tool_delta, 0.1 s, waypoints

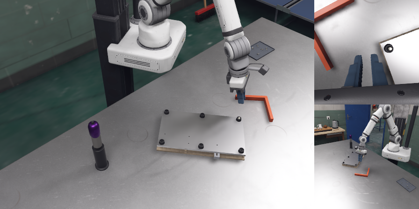R 324 792 827, 25 97 -9, -40 2 -91, 13. Base. Camera 1651, 0 71 71, 100 0 0

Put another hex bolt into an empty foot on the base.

R503440487497482518500 B500500500
